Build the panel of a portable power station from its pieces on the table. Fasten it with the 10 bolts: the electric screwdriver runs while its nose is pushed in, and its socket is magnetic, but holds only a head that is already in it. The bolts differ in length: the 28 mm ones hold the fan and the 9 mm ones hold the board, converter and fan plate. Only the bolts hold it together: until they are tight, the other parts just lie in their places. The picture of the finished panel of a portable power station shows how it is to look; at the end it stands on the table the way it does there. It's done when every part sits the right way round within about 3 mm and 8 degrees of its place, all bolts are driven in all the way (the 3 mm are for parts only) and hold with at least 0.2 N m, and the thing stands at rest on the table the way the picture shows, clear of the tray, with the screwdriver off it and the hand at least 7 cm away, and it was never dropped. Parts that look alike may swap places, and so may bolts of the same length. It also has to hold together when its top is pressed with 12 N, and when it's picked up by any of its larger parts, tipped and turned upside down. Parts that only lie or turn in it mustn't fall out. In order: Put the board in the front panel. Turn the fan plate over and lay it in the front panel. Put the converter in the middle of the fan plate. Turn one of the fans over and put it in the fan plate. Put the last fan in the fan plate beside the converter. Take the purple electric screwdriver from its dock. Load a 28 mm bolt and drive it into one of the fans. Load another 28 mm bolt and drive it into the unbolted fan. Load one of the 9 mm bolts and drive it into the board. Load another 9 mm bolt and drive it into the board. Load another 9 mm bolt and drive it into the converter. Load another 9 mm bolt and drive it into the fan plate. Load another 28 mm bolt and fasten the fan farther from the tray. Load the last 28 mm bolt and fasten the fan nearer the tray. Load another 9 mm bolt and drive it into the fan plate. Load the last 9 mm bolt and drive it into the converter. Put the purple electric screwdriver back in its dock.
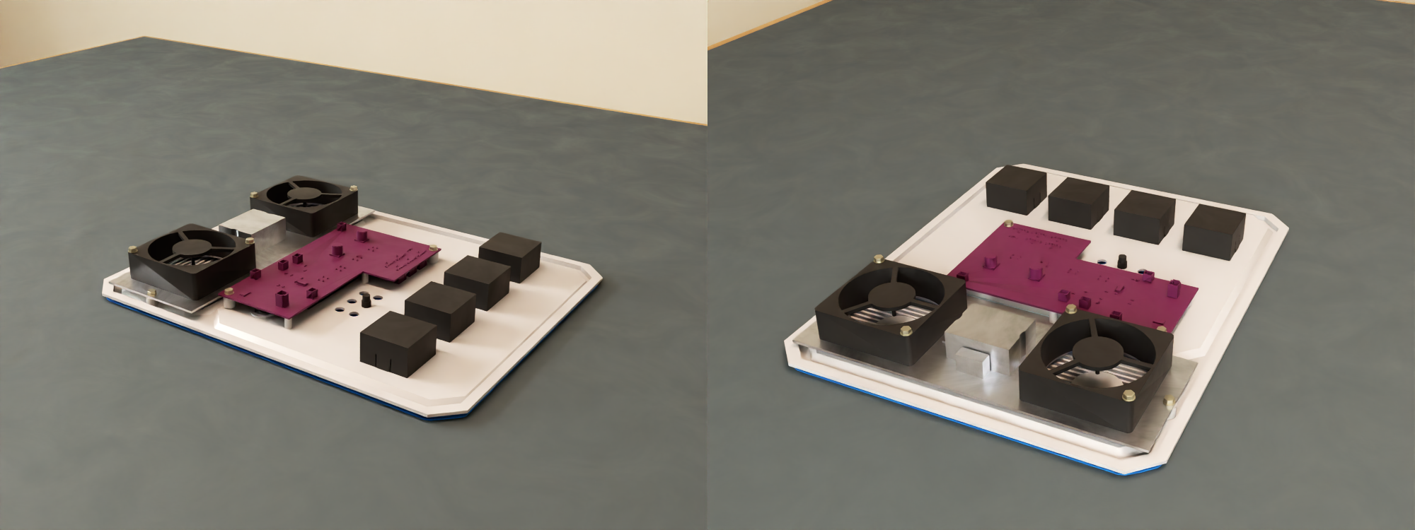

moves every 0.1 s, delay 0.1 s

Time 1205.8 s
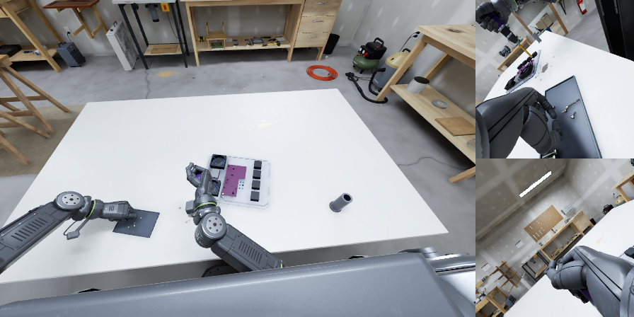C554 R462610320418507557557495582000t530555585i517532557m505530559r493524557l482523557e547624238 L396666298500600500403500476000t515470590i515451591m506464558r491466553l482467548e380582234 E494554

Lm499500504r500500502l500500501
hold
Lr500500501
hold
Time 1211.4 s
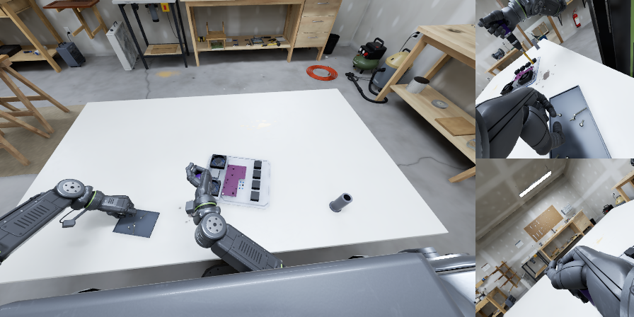C554 R462610320418507557557495582000t530555585i517532557m505530559r493524557l482523557e546624239 L398660299502599487401500485003t515472590i515449592m505464562r492466555l482467550e380582239 E494554

Rr498511486 L508513501490506499500e511509527
L505516500
Rt499502499 L504516500
hold
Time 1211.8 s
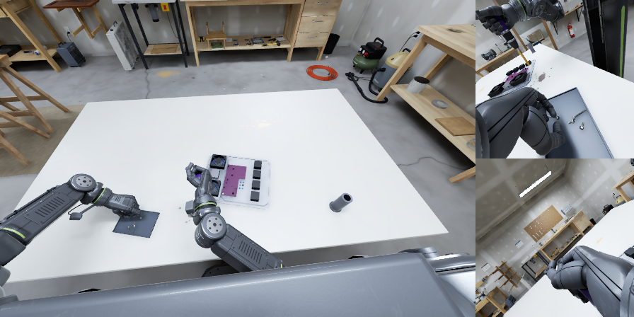C554 R462610320418507557557496582000t530555585i517532557m505530559r492524557l482523557e546624238 L400664299503597477400501491003t515472590i515449592m505464562r492466555l482467550e383585246 E494554

hold
L501502499e500499504
Rr499511486
hold
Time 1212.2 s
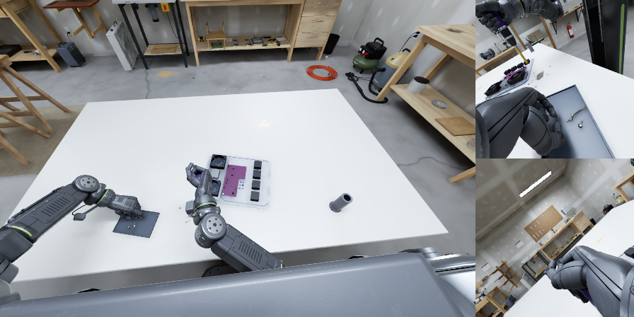C554 R462610320418507557557495582000t530555585i517532557m505530559r492524557l482523557e547624238 L400666299503597476400501491003t515472590i515449592m505464562r492466555l482467550e385586248 E494554

Rm500508484 L501499500500500500500
hold
hold
L501499499
hold
hold
hold
hold
Rm499508484
hold
hold
hold
hold
hold
Rm500508484
hold
hold
hold
hold
hold
Rt498503499
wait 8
Rt499502498
hold
Ri501505488
hold
hold
hold
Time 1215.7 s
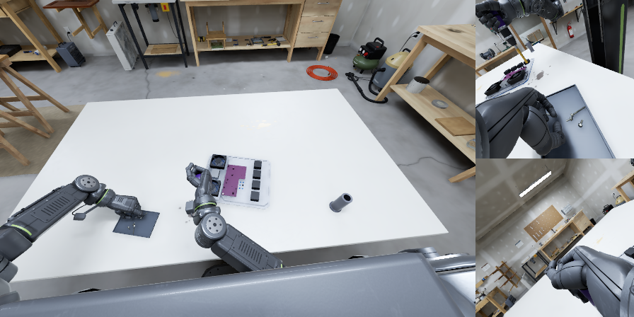C554 R462610320418507557557495582000t530555585i517532557m505530559r493524557l482523557e547624238 L400666299503597476400501491003t515472590i515449592m505464562r492466555l482467550e385586249 E494554

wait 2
L501499498
Ri500506489 L501502494
L501506488500499500500e497496496
L501508487
L501508488
L501507492
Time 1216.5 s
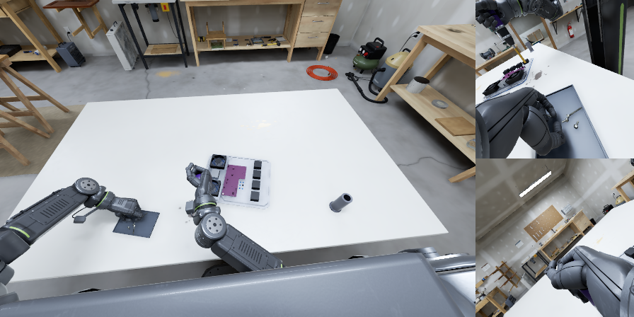C554 R466615317417507556556495583000t530555585i517532557m505530559r493524557l482523557e552629236 L405673293503597476401501489003t515472590i515449592m505464562r492466555l482467550e389590244 E494554

L502506495
L502505497
L502505498
hold
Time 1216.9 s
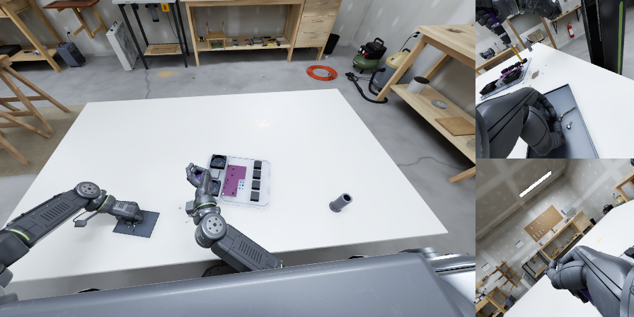C554 R462610320418507557557495582000t530555585i517532557m505530559r493524557l482523557e547624238 L401670295503597476400501490003t515472590i515449592m505464562r492466555l482467550e384586247 E494554

Rl498511482
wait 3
Li499500500
Rl499511482
Ri499506489
Lt499501501
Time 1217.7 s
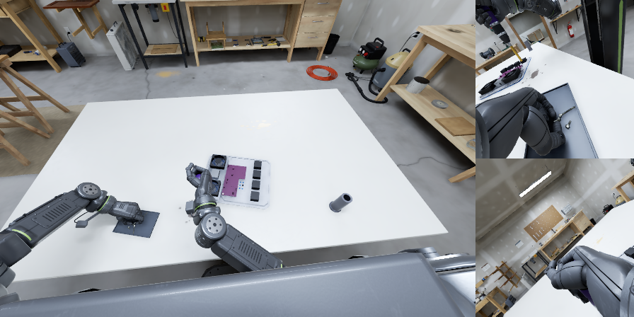C554 R466615317417507556556495583000t530555585i517532557m505530559r493524557l482523557e552630237 L405676292503597476401501489002t515472590i515449591m505464562r492466555l482467550e389591244 E494554

Rt499503499
hold
Lt500499501i500502500
Lt500499500m500500499
Lt500497499i500504499m500500498r500500498l500500498
L501500499t500497499m500500497
Rl500512482 Lt500497499i500503499r500500498l501500498
Li500502499m500500497r500500498l501499498
Lt500498500r500500498
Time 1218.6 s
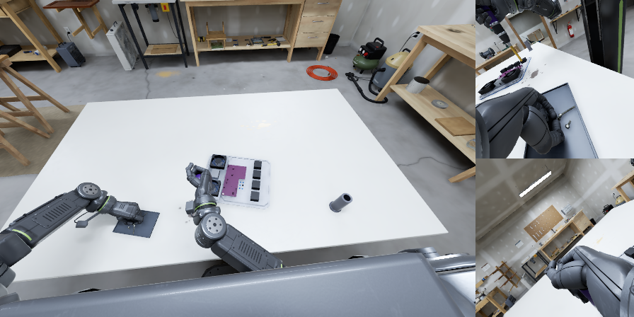C554 R466615317417507556556495583000t530555586i517532557m505530559r493524557l482523557e552630236 L405676292503597476401501489000t515469589i515452591m505464560r492466553l482467548e389591243 E494554

Rl499511482 Li500502500m500500497r500500498l500500498
L501500499t500498500r500500498l500500498
Rt499502498l498511482 Li500502500m500499498r500500498
Lt500498500r500499498l500499499
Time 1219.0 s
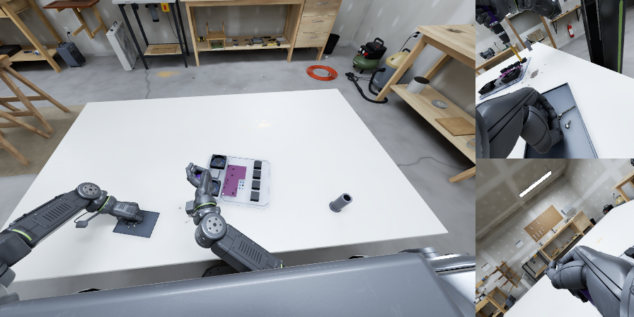C554 R462610320418507557557495582000t530555586i517532557m505530559r493524557l483524557e547624238 L401671295503597476400501490000t515467589i516454590m505464556r492466551l482467546e384586247 E494554

hold
hold
Li500502499
hold
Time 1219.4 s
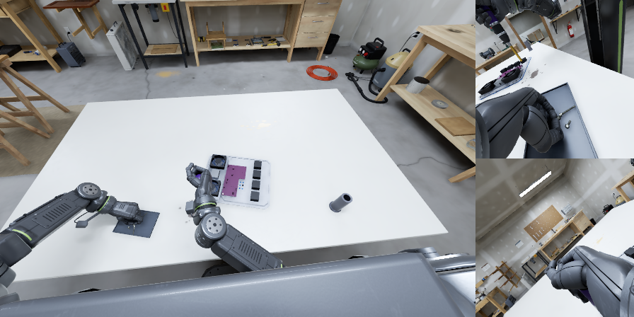C554 R466615317417507556556495583000t530555585i517532557m505530559r493524557l482523557e552630236 L405676292503597476401501489000t515466589i516454591m505463555r492465549l482466545e389591244 E494554

hold
hold
Rt499502499
hold
Le507516492
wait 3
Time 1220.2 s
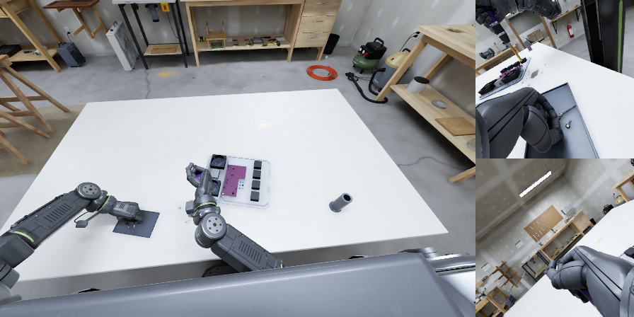C554 R466615317417507556556495583000t530555585i517532557m505530559r493524557l482523557e552630236 L405676292504597476401501489000t515466589i516455591m505463555r492465549l482466545e391594242 E494554

hold
Rt499502500
Ri499506490
Rl499511481
hold
Rt499502498
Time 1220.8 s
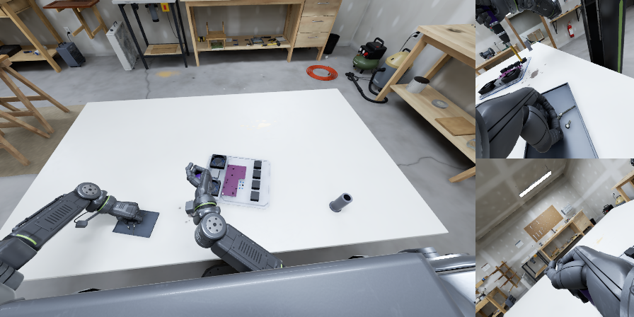C554 R466615317417507556556495583000t530555585i517532557m505530559r493524557l482523557e552630236 L405676292503597476401501489000t515466589i516454591m505463555r492465549l482466545e391595241 E494554

hold
hold
hold
Rt499502499
hold
hold
hold
Rm500508483
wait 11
Ri500506489
hold
R500499497501499499500t498503499
R495499491503496497500 L501499499
R489500483506493495500 L501498499
R482501474510489493500 L501496499e497494502
R478503467512485491500 L501494499t500498499
